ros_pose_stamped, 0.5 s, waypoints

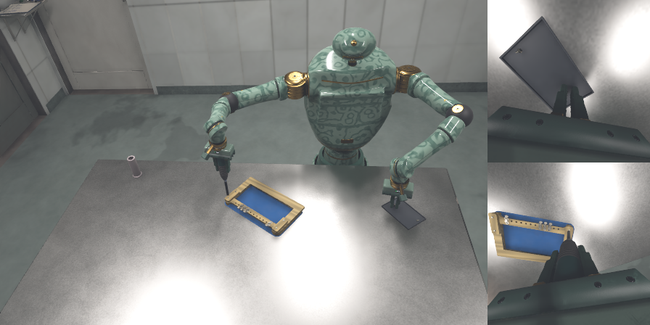R 488 -547 208, 1 0 -100, -26 -97 0, 35. L 533 150 21, 0 1 -100, -26 -97 -1, 9. Base. Camera 1646 -252 1282, -74 -13 -66, -8 99 -11
right_pose: {position: {x: 0.4883, y: -0.5473, z: 0.2082}, orientation: {x: 0.992, y: -0.129, z: 0.006, w: 0.000}}
right_gripper: {position: 0.0355}
left_pose: {position: {x: 0.5328, y: 0.1503, z: 0.0213}, orientation: {x: -0.991, y: 0.132, z: 0.000, w: 0.006}}
left_gripper: {position: 0.0087}
base: {forward: 0.0000, left: 0.0000, turn_left: 0.000}

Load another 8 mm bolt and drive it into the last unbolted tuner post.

right_pose: {position: {x: 0.4881, y: -0.5469, z: 0.2095}, orientation: {x: 0.992, y: -0.129, z: 0.006, w: 0.000}}
right_gripper: {position: 0.0255}
left_pose: {position: {x: 0.5326, y: 0.1508, z: 0.0143}, orientation: {x: -0.991, y: 0.132, z: 0.000, w: 0.006}}
left_gripper: {position: 0.0093}
base: {forward: 0.0000, left: 0.0001, turn_left: 0.000}
